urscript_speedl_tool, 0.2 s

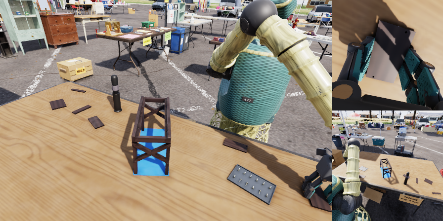R 554 546 378, 0 100 0, 95 0 -32, 54. Base. Camera 564, 3 53 85, 100 -5 0

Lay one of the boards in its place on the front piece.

speedl(in_tool([0.000, 0.001, -0.007, 0.00, 0.00, 0.00]), a=5)
rq_move(153)
set_base([0.000, 0.000, 0.00])
